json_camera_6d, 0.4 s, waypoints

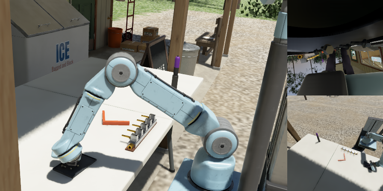R -264 241 1268, -3 33 94, -100 -9 -1, 14. Base. Camera 720, 9 -93 -36
{"arm": {"position": [-0.264, 0.241, 1.268], "rotation": [-0.082, 0.940, -0.331, -0.996, -0.089, -0.005], "gripper": 0.014}, "base": [0.000, 0.000, 0.000]}

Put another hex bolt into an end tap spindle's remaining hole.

{"arm": {"position": [-0.265, 0.242, 1.268], "rotation": [-0.082, 0.940, -0.331, -0.996, -0.089, -0.006], "gripper": 0.000}, "base": [0.000, 0.000, 0.000]}
